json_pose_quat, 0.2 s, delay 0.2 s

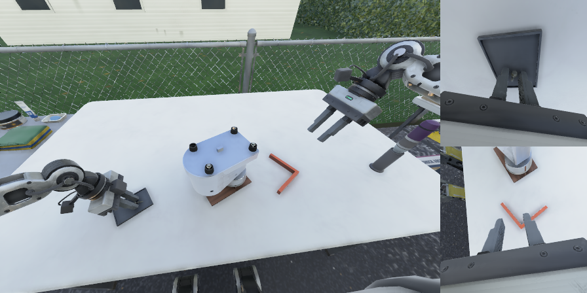R 415 -331 223, -6 49 -87, 99 11 0, 34. L 368 252 18, 7 -34 -94, 98 19 1, 19. Base. Head -7 45. Camera 121 -10 497, 70 -8 -71, -12 -99 0
{"right": {"position": [0.415, -0.331, 0.223], "rotation": [0.193, -0.645, -0.719, -0.171], "gripper": 0.034}, "left": {"position": [0.368, 0.252, 0.018], "rotation": [0.137, 0.626, 0.760, -0.109], "gripper": 0.019}, "base": [0.000, 0.000, 0.000], "head": [-0.118, 0.786]}

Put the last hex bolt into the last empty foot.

{"right": {"rotation": [0.194, -0.645, -0.719, -0.171]}, "left": {"position": [0.367, 0.252, 0.018], "gripper": 0.000}, "head": [-0.116, 0.788]}
